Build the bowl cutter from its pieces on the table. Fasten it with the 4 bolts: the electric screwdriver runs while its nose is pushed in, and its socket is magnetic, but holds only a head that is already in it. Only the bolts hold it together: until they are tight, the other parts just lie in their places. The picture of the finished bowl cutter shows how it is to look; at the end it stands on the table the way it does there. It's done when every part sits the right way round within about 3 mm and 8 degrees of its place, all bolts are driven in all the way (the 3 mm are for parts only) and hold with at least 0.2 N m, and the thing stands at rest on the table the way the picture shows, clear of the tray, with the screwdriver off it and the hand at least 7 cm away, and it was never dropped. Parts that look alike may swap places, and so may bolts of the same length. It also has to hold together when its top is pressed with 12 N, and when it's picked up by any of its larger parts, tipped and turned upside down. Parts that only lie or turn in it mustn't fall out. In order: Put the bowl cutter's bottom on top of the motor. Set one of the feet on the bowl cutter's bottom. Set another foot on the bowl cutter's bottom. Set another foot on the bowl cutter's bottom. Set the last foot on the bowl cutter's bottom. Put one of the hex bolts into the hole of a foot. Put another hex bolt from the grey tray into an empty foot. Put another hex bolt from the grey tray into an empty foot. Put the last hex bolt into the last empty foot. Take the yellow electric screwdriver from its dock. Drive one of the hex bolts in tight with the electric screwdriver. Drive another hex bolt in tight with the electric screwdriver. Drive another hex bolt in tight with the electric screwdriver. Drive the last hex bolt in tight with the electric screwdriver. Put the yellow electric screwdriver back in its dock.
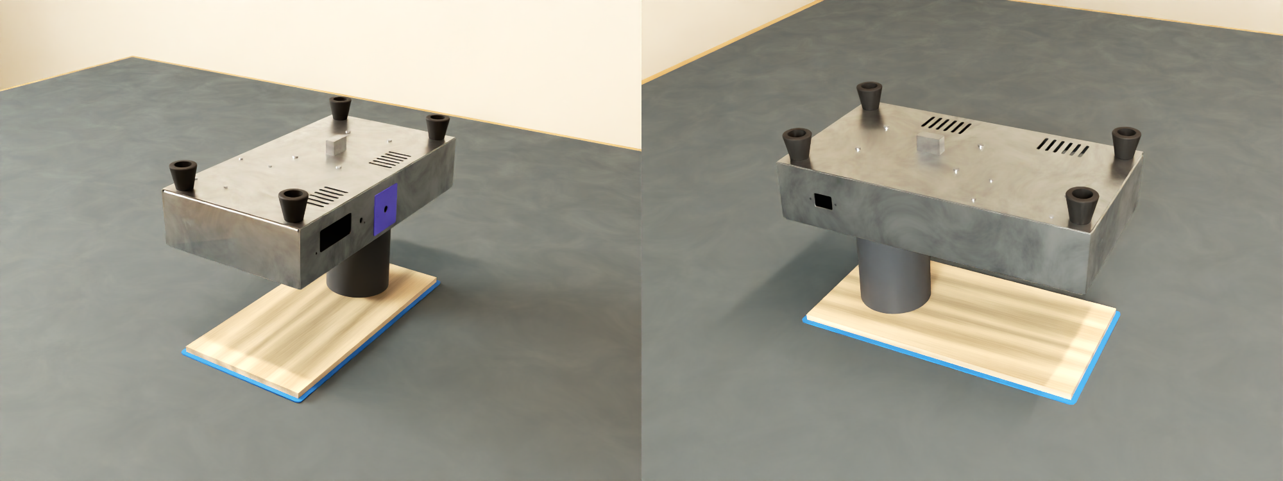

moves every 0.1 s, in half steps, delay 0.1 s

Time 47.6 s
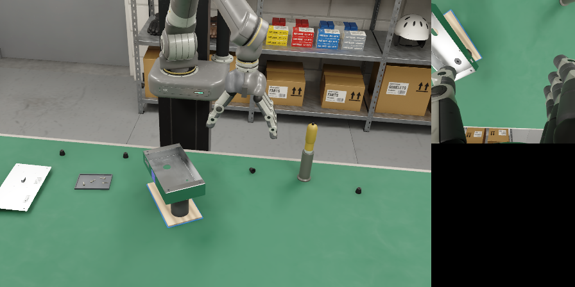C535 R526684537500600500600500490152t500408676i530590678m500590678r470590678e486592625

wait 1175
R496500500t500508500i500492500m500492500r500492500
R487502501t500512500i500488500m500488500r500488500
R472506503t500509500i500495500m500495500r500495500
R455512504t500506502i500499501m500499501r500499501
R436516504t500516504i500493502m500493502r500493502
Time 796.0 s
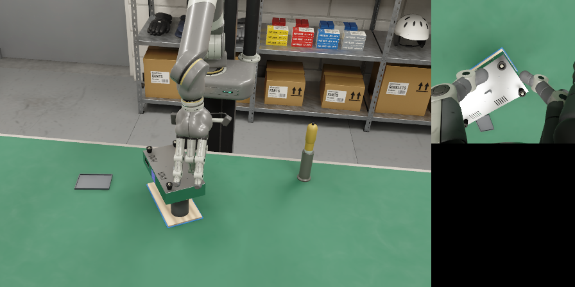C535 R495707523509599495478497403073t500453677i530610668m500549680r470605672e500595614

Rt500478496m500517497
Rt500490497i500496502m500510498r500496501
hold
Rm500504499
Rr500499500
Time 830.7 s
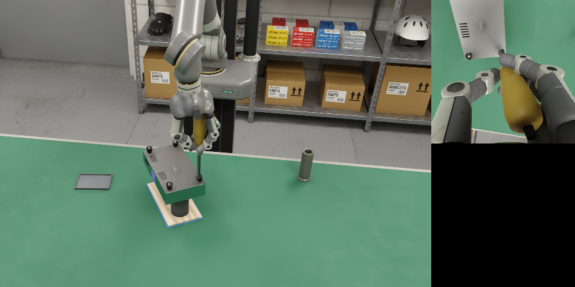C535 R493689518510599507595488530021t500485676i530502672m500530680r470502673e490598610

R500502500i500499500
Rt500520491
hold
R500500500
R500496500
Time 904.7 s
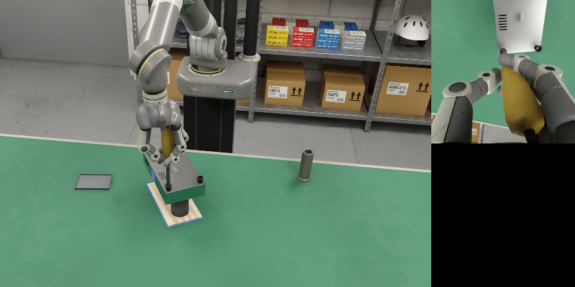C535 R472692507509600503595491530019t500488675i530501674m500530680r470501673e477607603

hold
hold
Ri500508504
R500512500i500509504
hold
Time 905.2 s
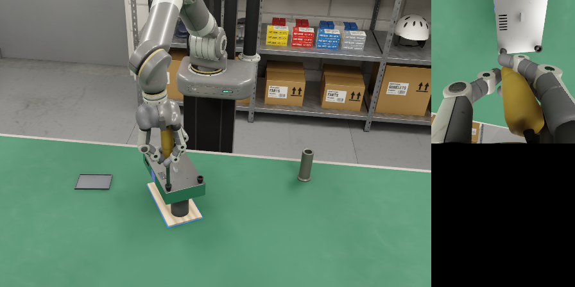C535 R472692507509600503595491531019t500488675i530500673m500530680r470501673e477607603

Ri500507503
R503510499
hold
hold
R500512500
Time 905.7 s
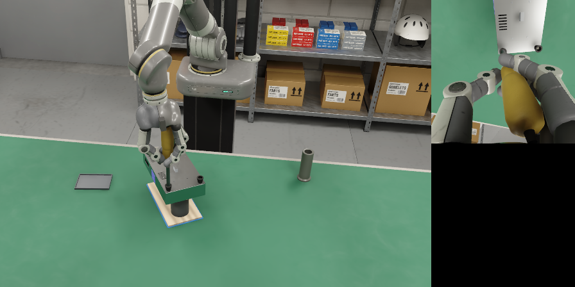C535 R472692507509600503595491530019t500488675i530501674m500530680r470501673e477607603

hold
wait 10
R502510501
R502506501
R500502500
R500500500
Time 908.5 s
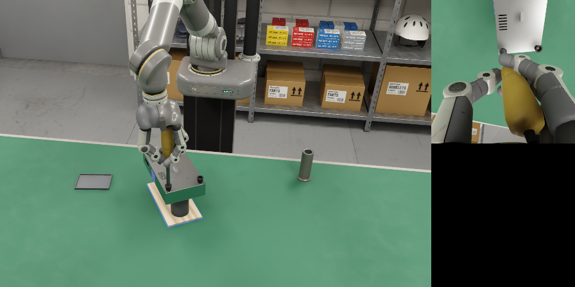C535 R472692507509600503595491530019t500488675i530502674m500530680r470501673e477607603

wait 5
R500510500
R500508500
R500504500
R502498501
R502492501
R500488500
R500480500
R500470500
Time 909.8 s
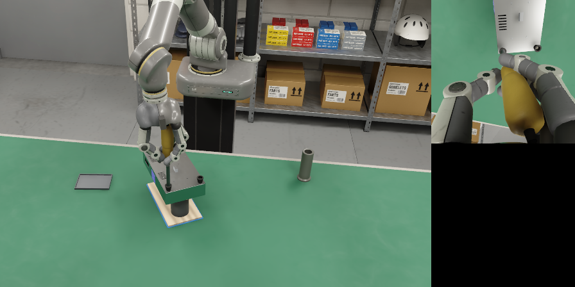C535 R472691507509600503595491530019t500488675i530502674m500530680r470501673e478606603

R502472497
R503478492
R503486492
R500490496
hold
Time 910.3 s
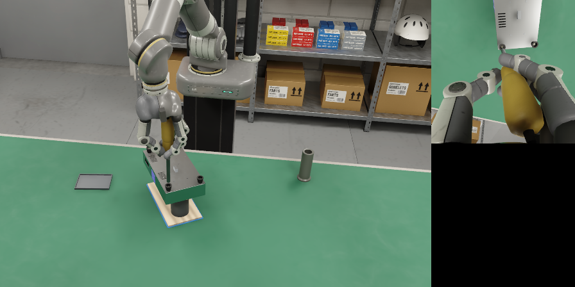C535 R473685505509600503595491530019t500488675i530502674m500530680r470501673e478607602

R500496500
hold
R500498500
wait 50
R499498502
R497498508500502500500
R492496516500504500500
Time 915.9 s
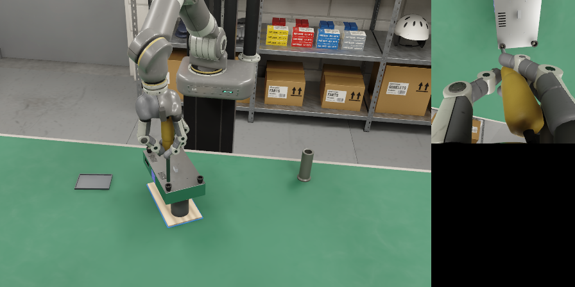C535 R473685505509600503595491530019t500488675i530502674m500530680r470501673e479607602

R485494531500506500500
R479494548500510500500
R472492563500514500500
R467490574500516500500
R464490579502516501500
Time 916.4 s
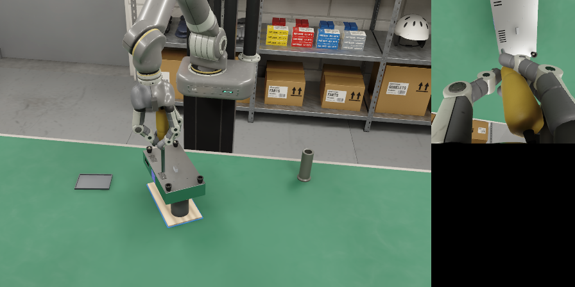C535 R467684518509600501597491521019t500488675i530502674m500530680r470501673e478599612

R464492579502516501500
R464494579502516501500
R464494579502514501500
R467496574500510500500
R471502564501506498500
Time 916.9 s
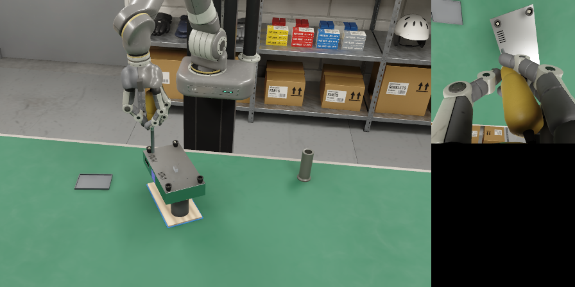C535 R457682540508600500599492506019t500488675i530502674m500530680r470501673e480588630

R476508549503504499500
R484512533
R494512517
R498512506
hold
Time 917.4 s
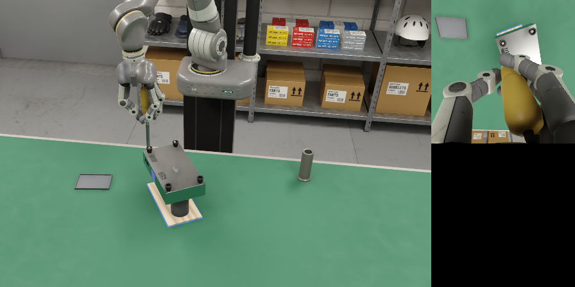C535 R452685550508600500600492504019t500488675i530502674m500530680r470501673e482585638

hold
hold
hold
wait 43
R499498502500504500500
R500500504500508500500
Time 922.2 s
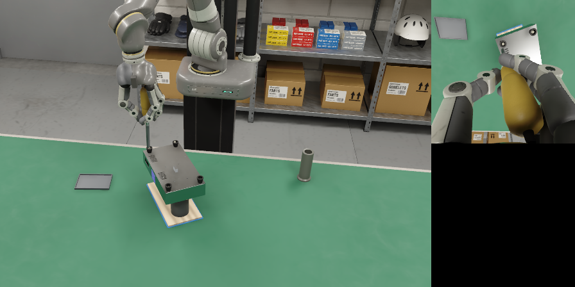C535 R452686550508600501600492504019t500488675i530502674m500530680r470501673e481585637

R501500510498518499500
R500500514497528501500
R498500518497532501500
R498502518497534498500
R498504515498526499500
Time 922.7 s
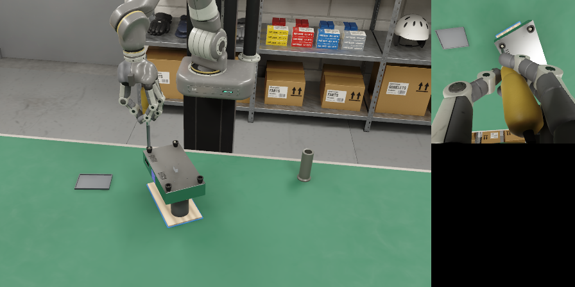C535 R452686553508600497598492484019t500488675i530502674m500530680r470501673e483584641

R498504511500512500500
R500504504500504500500
R499502502
hold
R500500500
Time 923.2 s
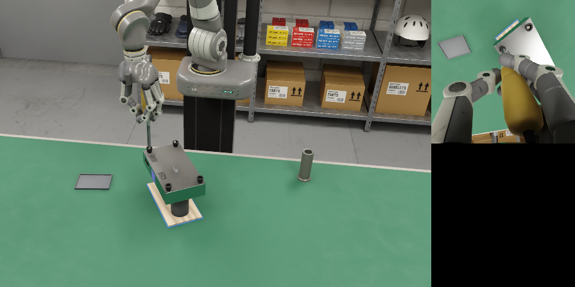C535 R452688555508600495596491472019t500488675i530502674m500530680r470501673e485583643

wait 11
Ri500506503
hold
hold
hold
hold
hold
R500502500
R500504500
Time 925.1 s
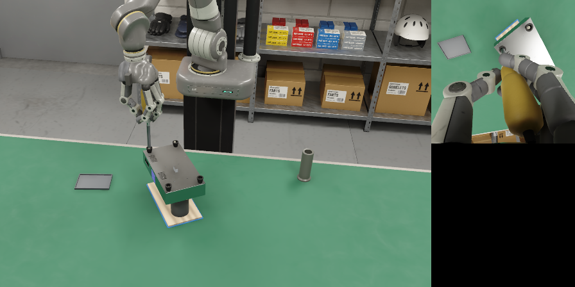C535 R452688555508600495596491472019t500488675i530502674m500530680r470501673e484583643

R500504500
R500502500
R502502501
hold
hold
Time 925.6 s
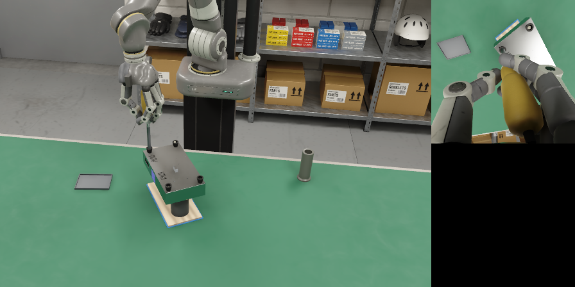C535 R452689555508600495596491472019t500488675i530502674m500530680r470501673e484583642

hold
hold
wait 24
R500500500
R500498500
R500496500
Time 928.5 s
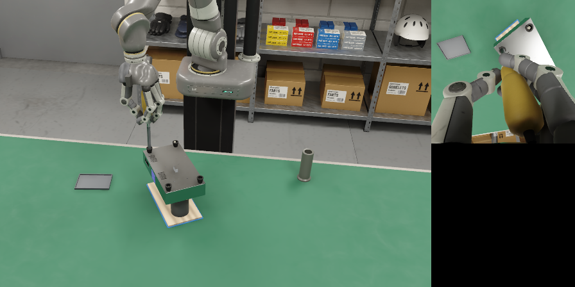C535 R452689555508600495596491472019t500488675i530502674m500530680r470501673e484583643

R500494500
hold
R499494502
Ri500505502
R497496501
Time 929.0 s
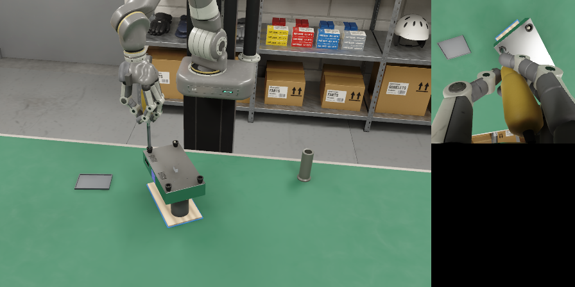C535 R452688555508600495596491472019t500488675i530502674m500530680r470501673e484583643

R496498502
R495498504
R495498504
R495498504
hold
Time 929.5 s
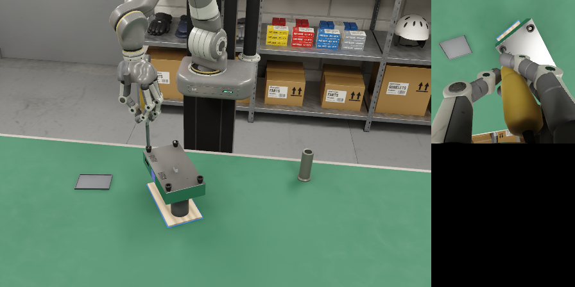C535 R451688556508600495596491472019t500488675i530502674m500530680r470501673e484583643

R498498503
R499498502
hold
hold
hold
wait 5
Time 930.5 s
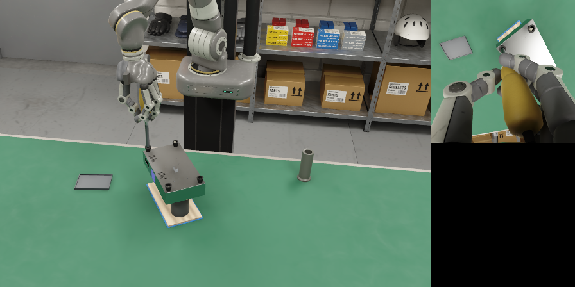C535 R450688556508600495596491472019t500488675i530502674m500530680r470501673e484583643

hold
hold
hold
hold
hold
hold
hold
hold
hold
hold
hold
hold
hold
hold
hold
hold
hold
hold
hold
hold
hold
hold
R498498499
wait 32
R500502500
R500506500
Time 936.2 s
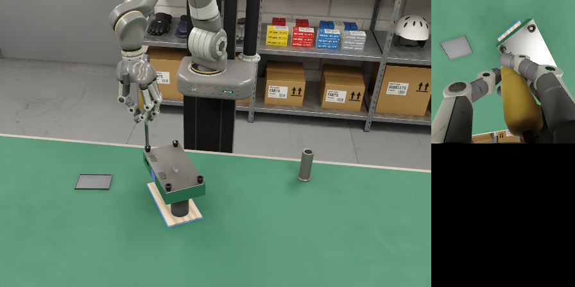C535 R450688556508600495596491472019t500488675i530502674m500530680r470501673e484583643

R500506500
R500506500
R499508502
hold
R500506500
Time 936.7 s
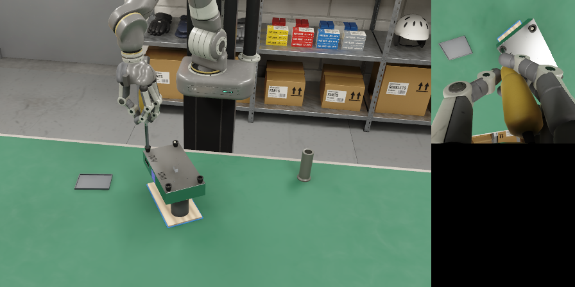C535 R450690556508600495596491472019t500488675i530502674m500530680r470501673e484583643

R500506500
R500508500
Ri500506503
hold
R500508500
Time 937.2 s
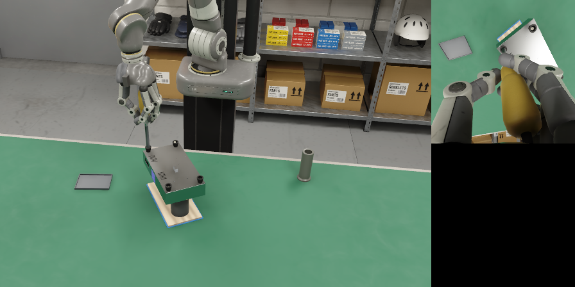C535 R450690556508600495596491472019t500488675i530501674m500530680r470501673e484583642

hold
hold
R501508503
hold
hold
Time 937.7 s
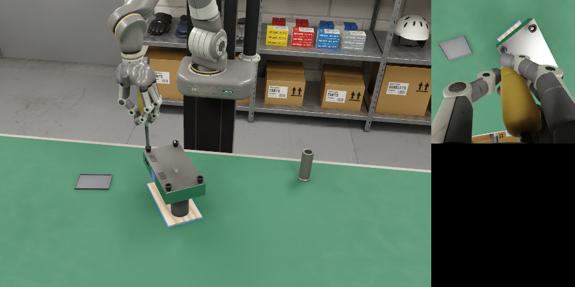C535 R450690556508600495596491472019t500488675i530502674m500530680r470501673e484583642

R500508500
hold
hold
hold
hold
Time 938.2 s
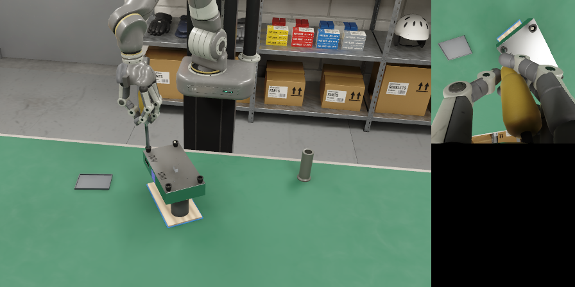C535 R450690556508600495596491472019t500488675i530502674m500530680r470501673e484583642

R500510500
hold
hold
R501508503
hold
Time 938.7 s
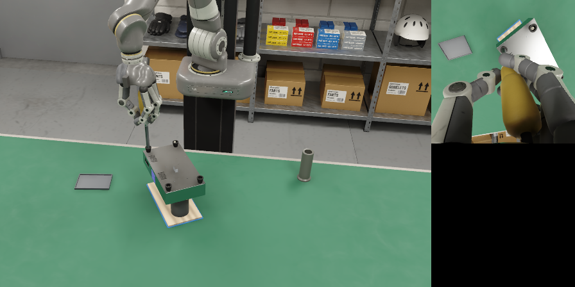C535 R450690556508600495596491472019t500488675i530502674m500530680r470501673e483583642

hold
hold
hold
hold
hold
